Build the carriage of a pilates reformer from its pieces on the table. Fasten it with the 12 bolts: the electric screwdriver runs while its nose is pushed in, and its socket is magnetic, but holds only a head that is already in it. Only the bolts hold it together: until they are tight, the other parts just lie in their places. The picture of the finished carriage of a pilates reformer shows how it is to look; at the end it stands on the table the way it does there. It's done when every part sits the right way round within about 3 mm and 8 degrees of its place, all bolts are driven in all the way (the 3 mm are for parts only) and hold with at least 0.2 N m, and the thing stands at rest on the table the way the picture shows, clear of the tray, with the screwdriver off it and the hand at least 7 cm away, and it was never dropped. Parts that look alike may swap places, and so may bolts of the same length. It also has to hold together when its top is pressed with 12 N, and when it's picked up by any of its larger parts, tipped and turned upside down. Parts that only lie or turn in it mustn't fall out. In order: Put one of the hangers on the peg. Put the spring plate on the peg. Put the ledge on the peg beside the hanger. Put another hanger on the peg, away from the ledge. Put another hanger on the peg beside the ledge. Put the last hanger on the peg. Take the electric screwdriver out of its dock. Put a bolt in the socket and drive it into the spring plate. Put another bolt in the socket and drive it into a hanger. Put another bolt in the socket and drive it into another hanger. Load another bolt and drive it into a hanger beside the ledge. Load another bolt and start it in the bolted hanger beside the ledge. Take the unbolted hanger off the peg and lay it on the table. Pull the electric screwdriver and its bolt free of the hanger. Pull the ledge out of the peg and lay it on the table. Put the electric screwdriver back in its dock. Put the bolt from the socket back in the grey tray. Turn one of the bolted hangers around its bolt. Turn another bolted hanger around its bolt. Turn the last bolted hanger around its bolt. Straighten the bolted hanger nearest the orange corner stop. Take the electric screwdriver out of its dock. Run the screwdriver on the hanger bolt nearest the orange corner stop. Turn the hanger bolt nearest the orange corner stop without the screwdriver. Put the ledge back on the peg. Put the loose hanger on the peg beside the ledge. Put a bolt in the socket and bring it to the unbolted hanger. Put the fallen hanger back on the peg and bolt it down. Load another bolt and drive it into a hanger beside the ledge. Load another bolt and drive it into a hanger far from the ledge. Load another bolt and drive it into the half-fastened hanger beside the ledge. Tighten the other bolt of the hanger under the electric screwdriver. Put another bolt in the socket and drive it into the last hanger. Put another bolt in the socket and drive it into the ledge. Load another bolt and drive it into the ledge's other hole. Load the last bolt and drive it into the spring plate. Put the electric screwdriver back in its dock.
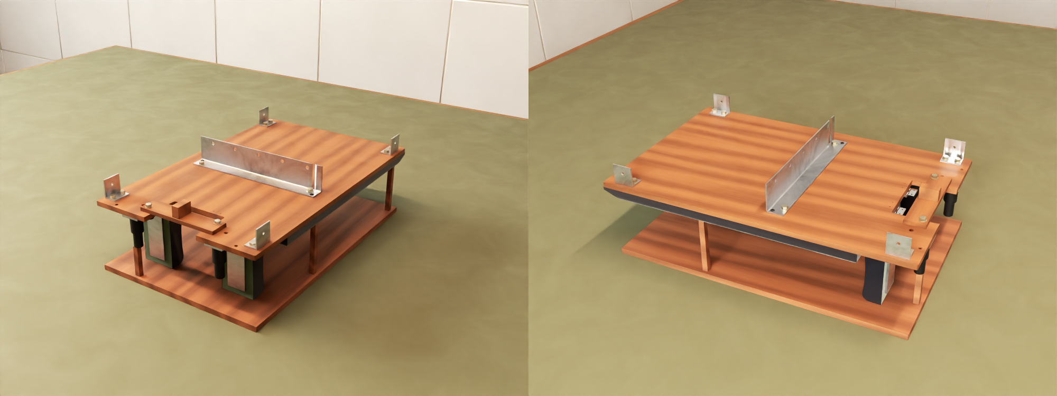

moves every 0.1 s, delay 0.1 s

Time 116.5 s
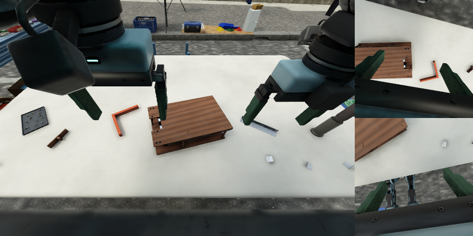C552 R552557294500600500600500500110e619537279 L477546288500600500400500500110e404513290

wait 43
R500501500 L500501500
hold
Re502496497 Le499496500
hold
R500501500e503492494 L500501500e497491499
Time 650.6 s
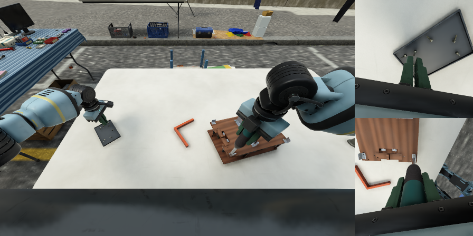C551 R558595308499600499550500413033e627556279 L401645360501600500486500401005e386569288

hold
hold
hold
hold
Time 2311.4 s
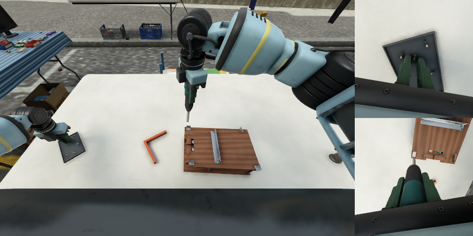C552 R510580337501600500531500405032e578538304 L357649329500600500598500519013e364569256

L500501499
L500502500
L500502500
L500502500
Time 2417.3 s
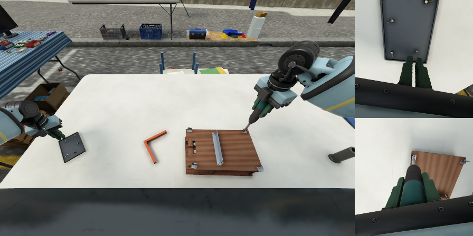C552 R579595333501600500531500405033e625558274 L349644332501600500415501447007e365565260

hold
hold
hold
hold
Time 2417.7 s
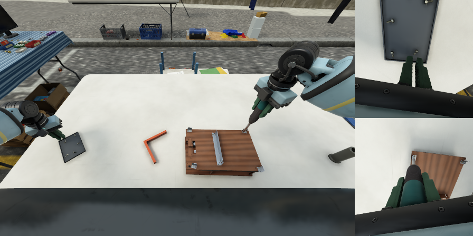C552 R579595333501600500531500405033e625558274 L349644332501600500415501447007e365565260

hold
hold
hold
hold
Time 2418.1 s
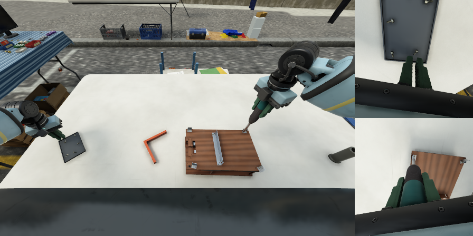C552 R579595333501600500531500405033e625558274 L349644332501600500415501447007e365565260

hold
hold
hold
hold
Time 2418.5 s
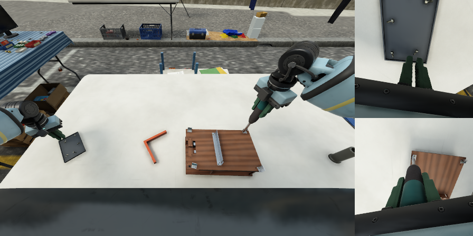C552 R579595333501600500531500405033e625558274 L349644332501600500415501447007e365565260

hold
hold
hold
hold
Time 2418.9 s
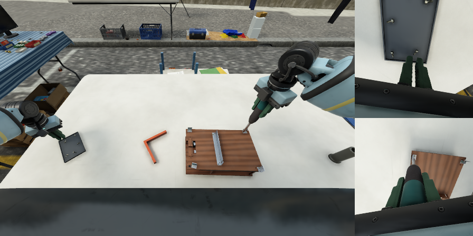C552 R579595333501600500531500405033e625558274 L349644332501600500415501447007e365565260

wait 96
R500498500
R500496500
R502495499
R503496499
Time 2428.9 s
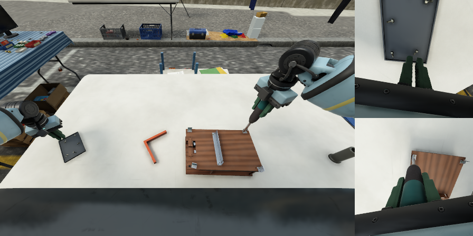C552 R580594333501600500531500405033e625557274 L349644332501600500415501447007e365565260

R505498499
R506498500
R506499500
R504499500
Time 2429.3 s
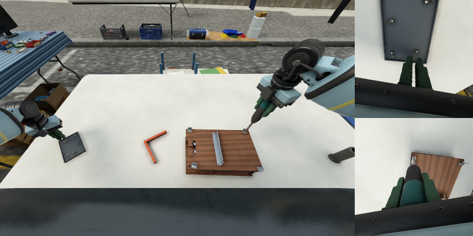C552 R582593333501600500532500405033e626557273 L349644332501600500415501447007e365565260

R503500500
R501502500
R500503500
R500503500
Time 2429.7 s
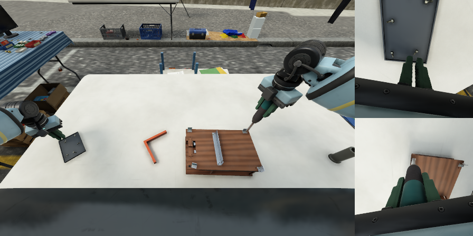C552 R583595333501600500531500405033e627557273 L349644332501600500415501447007e365565260

hold
R500499500
hold
hold
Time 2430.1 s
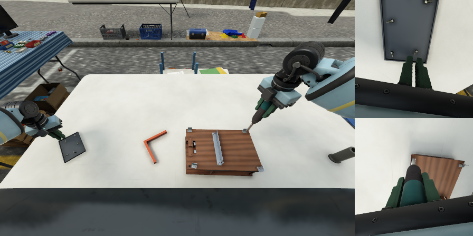C552 R583595333501600500531500405033e627557273 L349644332501600500415501447007e365565260

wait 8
R500500499
R500503499
R500505500
R500504500500500500500
R500502500
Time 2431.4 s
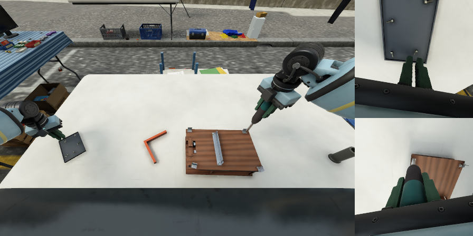C552 R583596333501600501531500405033e627558272 L349644332501600500415501447007e365565260

R500500500
R500499500
hold
hold
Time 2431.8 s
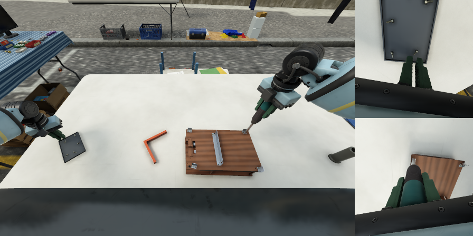C552 R583595333501600501531500405033e627558272 L349644332501600500415501447007e365565260

hold
R500500500
hold
hold
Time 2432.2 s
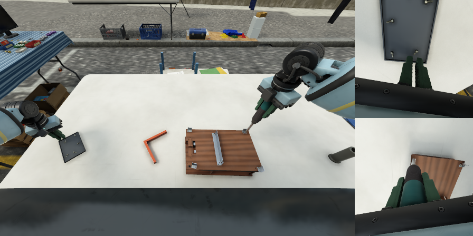C552 R583595333501600501531500405033e627557272 L349644332501600500415501447007e365565260

hold
hold
hold
hold
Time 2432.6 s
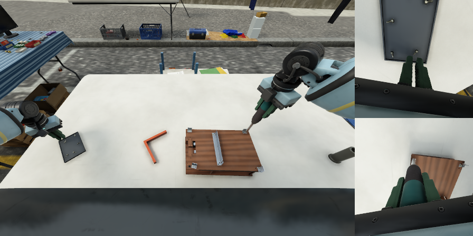C552 R583595333501600501531500405033e627558272 L349644332501600500415501447007e365565260

hold
hold
hold
hold
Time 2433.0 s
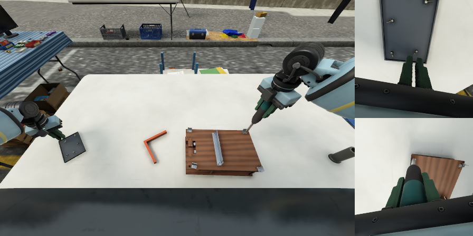C552 R583595333501600501531500405033e627557272 L349644332501600500415501447007e365565260

hold
hold
hold
hold
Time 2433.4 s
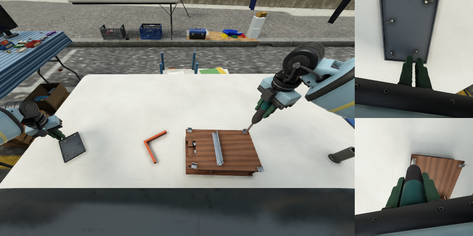C552 R583595333501600501531500405033e627557272 L349644332501600500415501447007e365565260

hold
hold
hold
hold
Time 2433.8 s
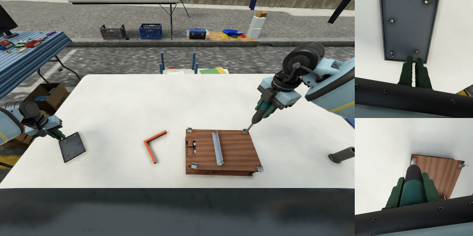C552 R583595333501600501531500405033e627557272 L349644332501600500415501447007e365565260

hold
hold
R500502500
R500504500
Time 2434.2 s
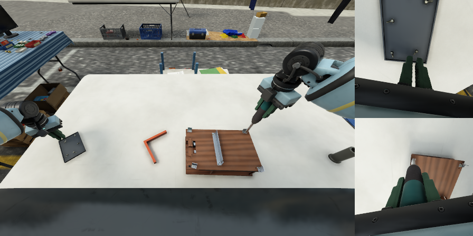C552 R583595333501600501531500405033e627558272 L349644332501600500415501447007e365565260

R501504499
R501503500
hold
hold
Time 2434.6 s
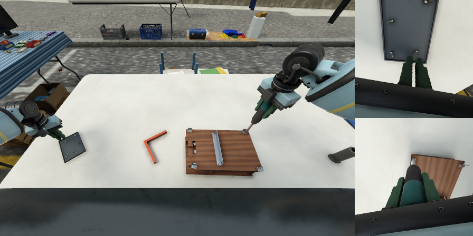C552 R583596333501600501531500405033e627558272 L349644332501600500415501447007e365565260

R500500500
R500498500
hold
hold
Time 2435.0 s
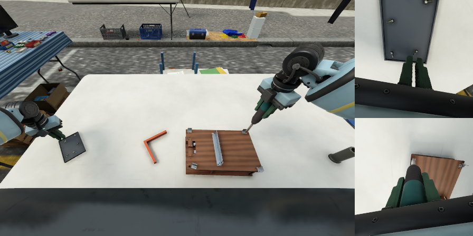C552 R583595332501600500531500405033e627558272 L349644332501600500415501447007e365565260

hold
hold
hold
hold
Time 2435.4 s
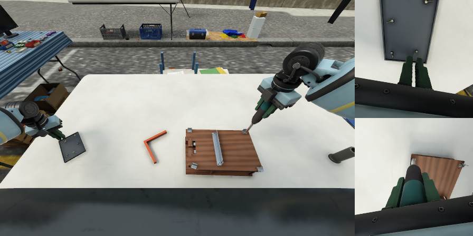C552 R583595332501600500531500405033e627558272 L349644332501600500415501447007e365565260

hold
hold
hold
hold
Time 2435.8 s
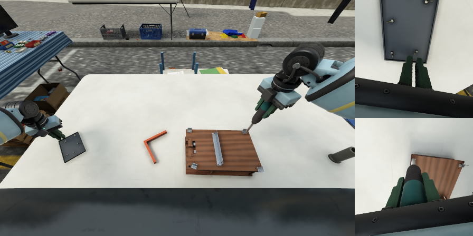C552 R583595332501600500531500405033e627558272 L349644332501600500415501447007e365565260

R500500500
R501499500
hold
hold
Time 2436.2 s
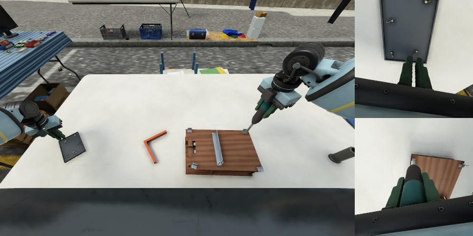C552 R583595332501600500531500405033e627557272 L349644332501600500415501447007e365565260

R500500500500501500500
hold
R500503499
R500508499
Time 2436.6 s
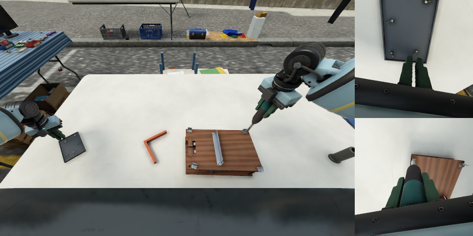C552 R583595332501600501531500405033e627558272 L349644332501600500415501447007e365565260

hold
R500499500
R500496501500501500500
R501498502
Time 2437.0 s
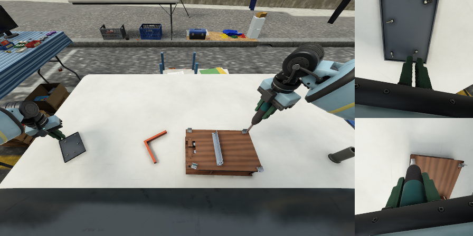C552 R583596332501600500530500405033e627558272 L349644332501600500415501447007e365565261

R500498501
hold
hold
hold
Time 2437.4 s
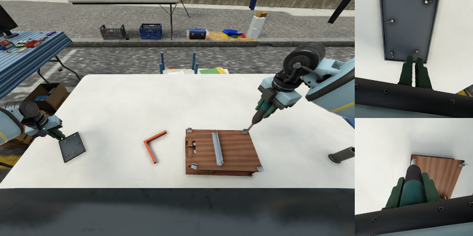C552 R583595332501600500530500405033e627558272 L349644332501600500415501447007e365565260

hold
hold
R500500500
hold
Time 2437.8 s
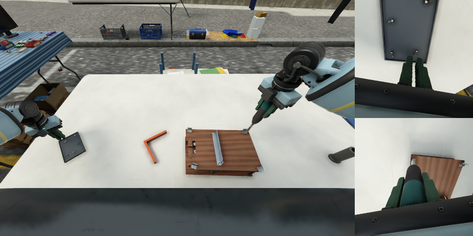C552 R583595332501600500530500405033e627557272 L349644332501600500415501447007e365565260

R501502500
R501507499
R501508499
R500501500500501500500
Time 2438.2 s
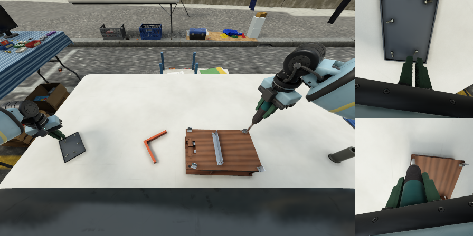C552 R583596332501600501530500405033e627558272 L349644332501600500415501447007e365565260

R500497501
hold
R501499500
hold
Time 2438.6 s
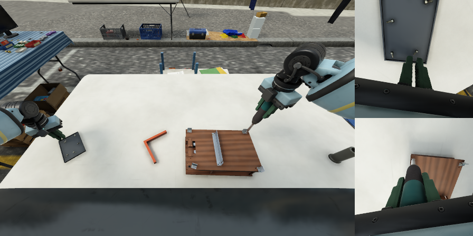C552 R583595332501600500529500404033e627558272 L349644332501600500415501447007e365565260

hold
hold
hold
hold
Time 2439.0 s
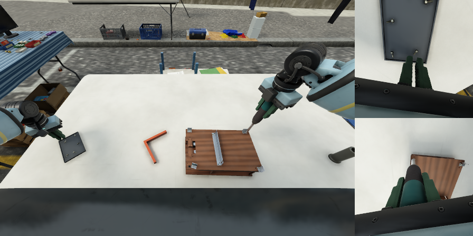C552 R583595332501600501529500404033e627558272 L349644332501600500415501447007e365565260

hold
hold
R500502500
R500506501
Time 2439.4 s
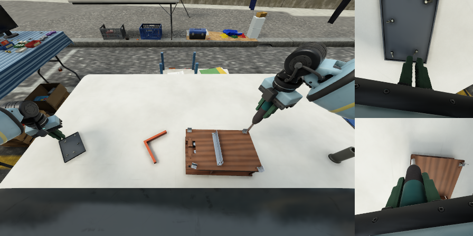C552 R583595332501600501529500404033e627558272 L349644332501600500415501447007e365565260

R500508501500501500500
R500502500
R500497500
R501498501
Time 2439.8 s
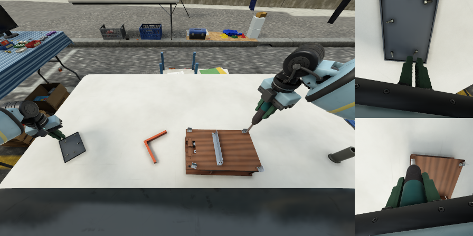C552 R583595332500600501528500404033e628558272 L349644332501600500415501447007e365565261

hold
hold
hold
hold
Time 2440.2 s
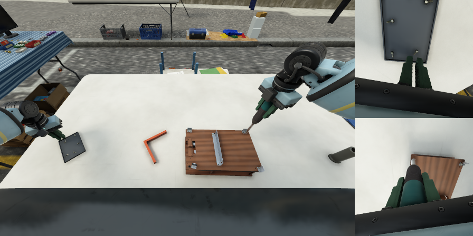C552 R583595332501600501528500404033e627558272 L349644332501600500415501447007e365565260

hold
hold
hold
R500500500
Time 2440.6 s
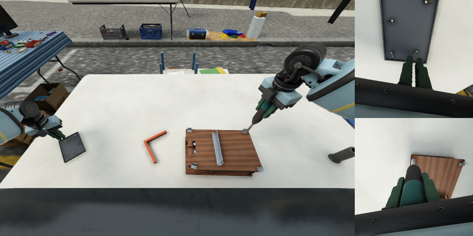C552 R583595332501600501528500404033e627558272 L349644332501600500415501447007e365565260

hold
R501505500500501500500
R501508500
R500503500
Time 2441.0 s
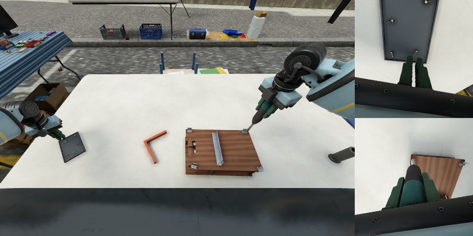C552 R583596332501600501527500404033e627558272 L349644332501600500415501447007e365565260

R500497501
R501497502
R501499501501501499500
hold
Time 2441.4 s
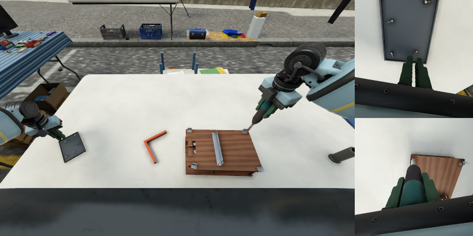C552 R583595332501600501527500404033e627558272 L349644332501600500415501447007e365565260

hold
hold
hold
hold
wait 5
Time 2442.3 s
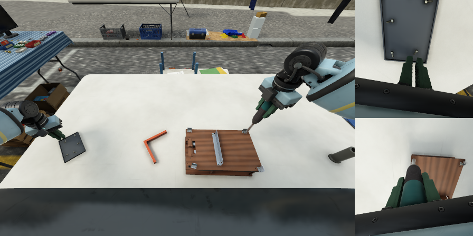C552 R583595332501600501526501404033e627558272 L349644332501600500415501447007e365565260

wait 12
R498499500
R497499500
hold
R499500500
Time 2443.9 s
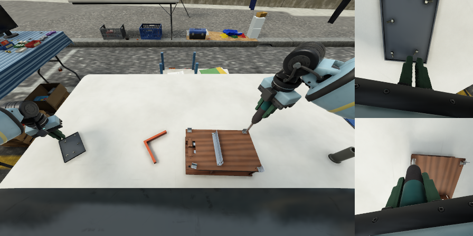C552 R582595332501600501526501404033e627558272 L349644332501600500415501447007e365565260

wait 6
R500499500
R500500500
R500505500
R500507500
R500502500
